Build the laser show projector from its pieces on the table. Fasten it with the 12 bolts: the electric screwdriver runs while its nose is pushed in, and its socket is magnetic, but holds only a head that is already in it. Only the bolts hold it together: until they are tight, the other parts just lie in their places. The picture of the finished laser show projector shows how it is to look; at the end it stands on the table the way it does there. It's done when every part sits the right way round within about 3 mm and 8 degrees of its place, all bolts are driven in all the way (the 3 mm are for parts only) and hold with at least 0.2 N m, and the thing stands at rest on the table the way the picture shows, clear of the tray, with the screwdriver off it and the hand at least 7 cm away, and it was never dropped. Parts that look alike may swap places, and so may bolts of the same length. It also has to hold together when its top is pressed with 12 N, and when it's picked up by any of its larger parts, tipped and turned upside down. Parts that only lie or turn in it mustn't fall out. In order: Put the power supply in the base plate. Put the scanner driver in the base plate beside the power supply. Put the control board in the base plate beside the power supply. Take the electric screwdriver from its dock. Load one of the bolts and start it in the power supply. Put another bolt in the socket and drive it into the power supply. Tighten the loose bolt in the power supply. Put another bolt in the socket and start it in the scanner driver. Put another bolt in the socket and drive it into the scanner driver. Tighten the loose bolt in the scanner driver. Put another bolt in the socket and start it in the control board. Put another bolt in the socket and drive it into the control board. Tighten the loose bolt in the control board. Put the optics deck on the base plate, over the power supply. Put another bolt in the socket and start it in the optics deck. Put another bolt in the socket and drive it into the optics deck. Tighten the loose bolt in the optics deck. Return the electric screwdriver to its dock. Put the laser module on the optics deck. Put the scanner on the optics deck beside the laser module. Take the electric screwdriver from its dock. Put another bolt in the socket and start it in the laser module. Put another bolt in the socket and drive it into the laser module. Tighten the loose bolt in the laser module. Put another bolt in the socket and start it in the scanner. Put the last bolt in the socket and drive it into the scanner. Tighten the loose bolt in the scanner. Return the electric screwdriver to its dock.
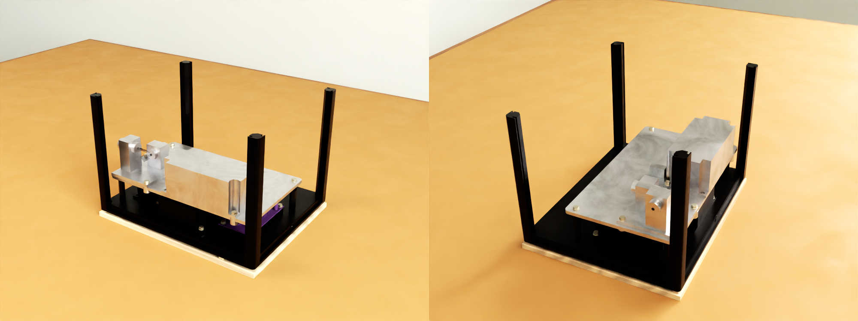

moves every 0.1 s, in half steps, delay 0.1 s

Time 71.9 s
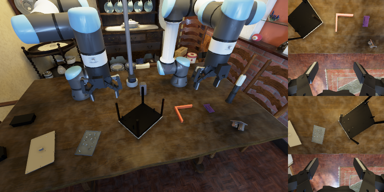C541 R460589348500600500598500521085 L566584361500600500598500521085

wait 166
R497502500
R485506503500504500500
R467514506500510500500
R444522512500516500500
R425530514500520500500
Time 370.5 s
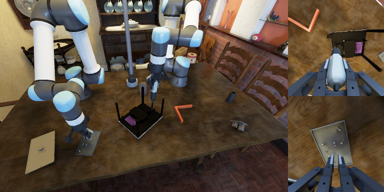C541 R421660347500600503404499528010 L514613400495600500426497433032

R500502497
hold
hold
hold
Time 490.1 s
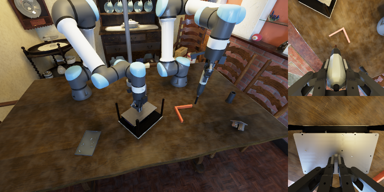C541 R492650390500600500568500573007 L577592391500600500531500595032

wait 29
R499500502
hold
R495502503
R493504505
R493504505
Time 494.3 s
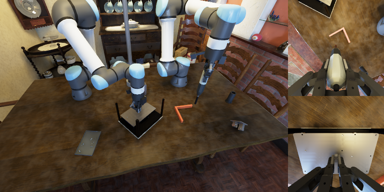C541 R491653391500600500568500573007 L577592391500600500531500595032

hold
hold
hold
hold
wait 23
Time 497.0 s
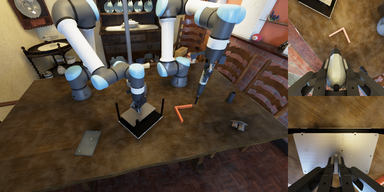C541 R491653391500600500568500573007 L577592391500600500531500595032

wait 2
R500504500500500500515
R500504500500500500507
hold
R500490500 L497496500500504500500
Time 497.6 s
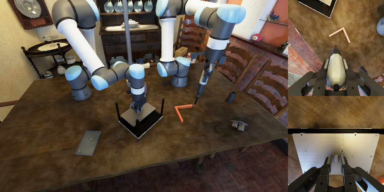C541 R491654391500600500568500573015 L577592391500600500531500595032

R500478500 L490494502500510500500
R497462497500504500500 L479492501500520500500
R491452492500510500495 L469490501500528500500
R480454484500518500500 L463490501500534500500
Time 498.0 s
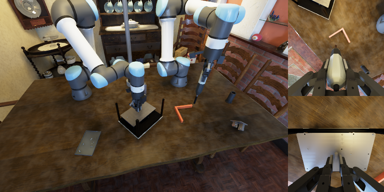C541 R490648391501600500570500571009 L574591391500600500541500591032

R471464479500526500500 L459488503500536500500
R464474474502532501500 L459488503500536500500
R461482471502536501500 L461488504500536500500
R460486470500538500500 L459488503499538502500
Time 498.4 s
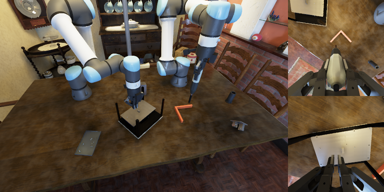C541 R484641386500600500583500556009 L565589391500600500564500577032

R461488469499538502500 L459488503499536502500
R461488469500536503500 L459488503500536500500
R461486471500536500500 L459488503500536500500
R460488470500538500500 L460488501500536500500
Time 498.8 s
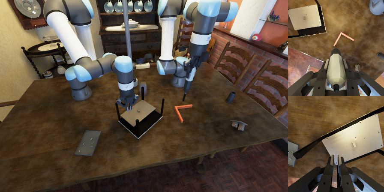C541 R475638379500600500595500530009 L556587392500600500583500556032

R459490467500538500500 L460488501500536500500
R459494467500538500500 L459488503502536501500
R458496469499538502500 L459488503502536501500
R460498470500536503500 L460488501500536500500
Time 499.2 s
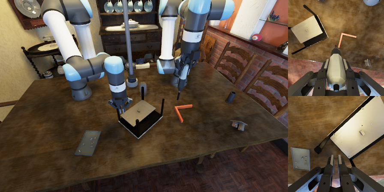C541 R466636373501600500600499502009 L548585393500600500595500532032

R458498469502538501500 L458486502499538502500
R458500469500536500500 L459488503499536502500
R458500469499536502500 L462488503500536500500
R458500469499536502500 L460488501500536500500
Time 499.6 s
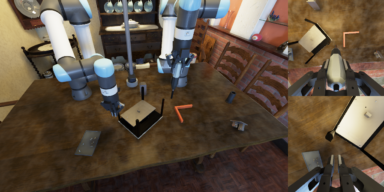C541 R457636366500600500597500474009 L539583393500600500600500505032

R458500469500538500500 L459488503500536500500
R458500469500538500500 L459488503500536500500
R458500469500536500500 L460488501500536500500
R461502471500536500500 L462490503502536501500
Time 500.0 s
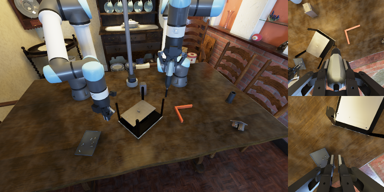C541 R448636359500600500585500448009 L530580394500600499597500477032

R463508473499538502500 L462490503502536501500
R463518473500538503500 L459488503499536502500
R466526475502536501500 L459488503499536502500
R469532478500536500500 L460486501500536500500
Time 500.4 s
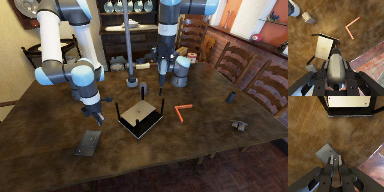C541 R440638353500600501567501426009 L521579394500600499587500452032

R469534478497538500500 L460488501500536500500
R469536478499538502500 L459488503500536500500
R470536476500536500500 L459490503500536500500
R470536476500536500500 L459490503500538500500
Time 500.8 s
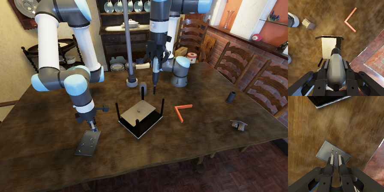C541 R433646348499600501544501410009 L512576395500600500571500430032

R469536478500538500500 L460488501499538502500
R471538479500538500500 L460486501499536502500
R471538479499536502500 L460488501502534501500
R471536479499534502500 L459488503500536500500
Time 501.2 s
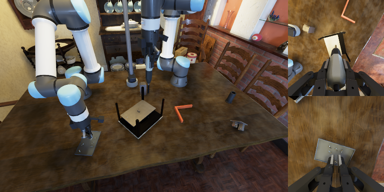C541 R427654343500600501517501401009 L504574395500600499549499413032

R473530479498532499500 L459488503500536500500
R480522484498526499500 L459488503500536500500
R486516489499518502500 L459490503502538501500
R494508495499508502500 L460488501500536500500
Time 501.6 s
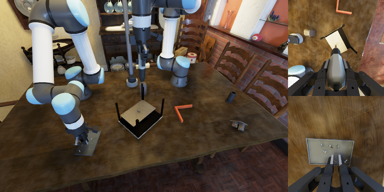C541 R422660339500600501495501400009 L495572396500600499523499403032

L459488503500536500500
L459488503499536502500
R500500500500500500500 L462490503499536502500
L462488503500536500500
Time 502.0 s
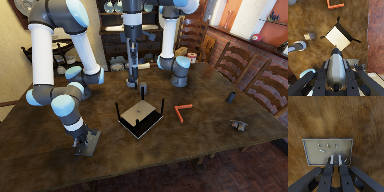C541 R421660339500600500493500400009 L486570397499600499496499400032

L459488503500536500500
L458488505500536500500
L459490503500536500500
L459488503502536501500
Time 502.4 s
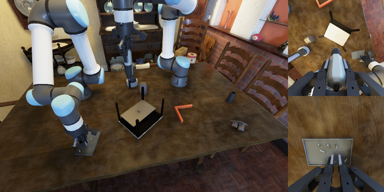C541 R421661339500600501493501400009 L477568398500600499469499405032

L459488503502536501500
L462488503500536500500
L460488501500536500500
L460488501499536502500
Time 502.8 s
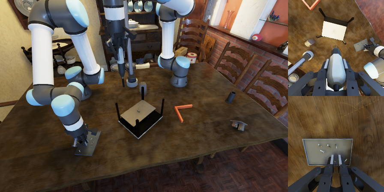C541 R421661339500600501493501400009 L468566398500600500444500417032

L465490502499532502500
L473492502500524500500
L482494501500516500500
hold
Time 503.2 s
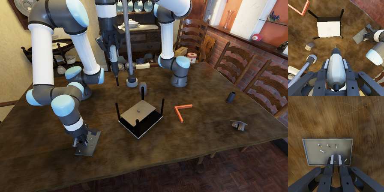C541 R421661339500600501493501400009 L462564398500600499427499431032

L497498500500502500500
L500498500
hold
hold
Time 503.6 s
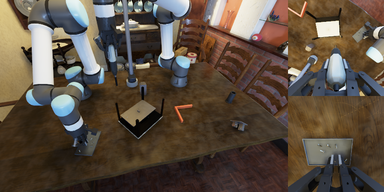C541 R421661339500600501493501400009 L461564399499600500426499433032

hold
hold
L500498500
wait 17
R503502500500496503500
R506504499499492507500
R510510498500486513500
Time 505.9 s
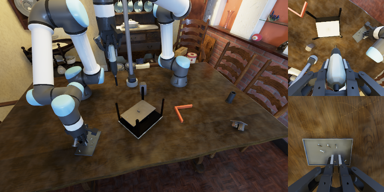C541 R421661339498600501495501400009 L461564399499600499426499433032

R513514497499480517500
R513516497499478517500
R513516497499480517500
R508514499498486512500
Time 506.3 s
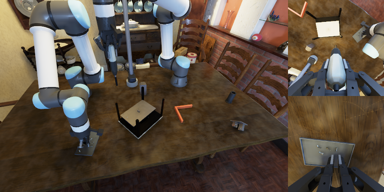C541 R424664338486599499510500400009 L461564399499600499426499433032

R503510500
R501508498499498502500
R501508498
R500506500
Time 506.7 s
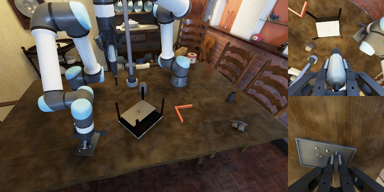C541 R425666338482598498514500401009 L461564399499600499426499433032

R499504502
R500504500
R500502500
hold
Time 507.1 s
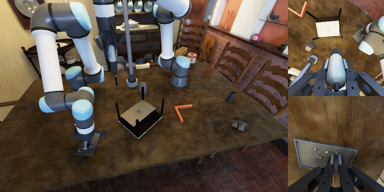C541 R425667338482598498514500401009 L461564399499600499426499433032

R500500500500500500503
R500500500500500500503
R500500500500500500503
R503500500500500500496
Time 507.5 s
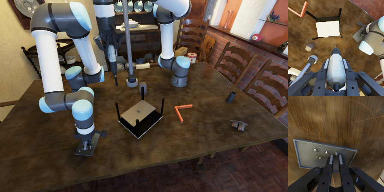C541 R425667338482598498514500401012 L461564399499600499426499433032

R504500498501500498500
R504500498502500491500
R503502497503500484500
R500502497502500481500
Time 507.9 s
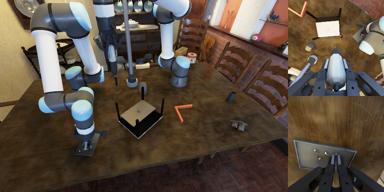C541 R425667338486599499514501401006 L461564399499600499426499433032

R498502499502500481500
R497502500502500488500
R499504502
hold
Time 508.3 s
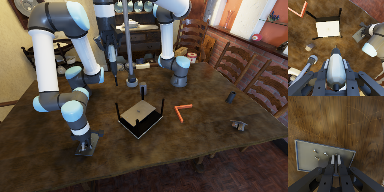C541 R425668337497600500514500401006 L461564399499600499426499433032

hold
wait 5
R500500500500500500495
hold
hold
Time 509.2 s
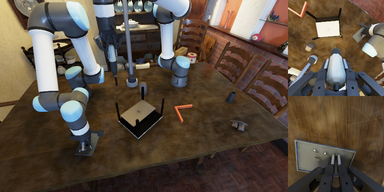C541 R425668337497600500514500401002 L461564399499600499426499433032

hold
hold
hold
R500494500
R500484500
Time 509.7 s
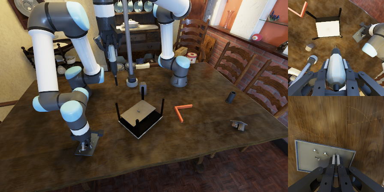C541 R425667337497600500514500401002 L461564399499600499426499433032

R500474500
R500466500
R499468502
R500482500
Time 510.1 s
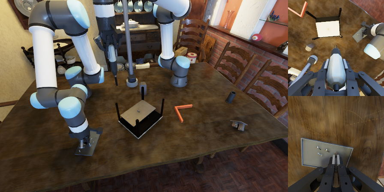C541 R425661338497600500514500401002 L461564399499600500426499433032

hold
R500500500
hold
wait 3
R500500500501500498500 L498498499
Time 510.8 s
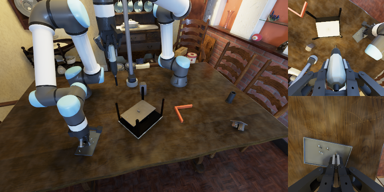C541 R425660338497600500514500401002 L461564399499600499426499433032

R502496507502498494500 L487504497
R504492514506496489500 L474510494
R508488525509494482500 L455522489
R511484534513492474500 L439530487
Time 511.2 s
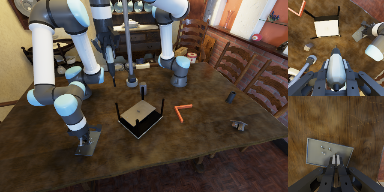C541 R426659341504600504517503402002 L455567397499600499426499433032

R510480542514490470500 L432540486
R512480543516490467500 L438538488
R513480544518490465500 L456536491
R512478546518488465500 L475530496
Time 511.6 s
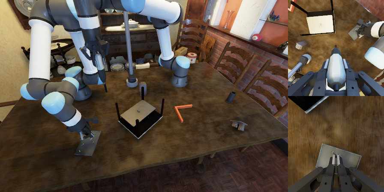C541 R429655350527595515526508404002 L443576395500600500426500433032

R511478544516488467500 L490520497
R511478544516488467500 L497512497
R512478546516488467500
R512478546518490468500
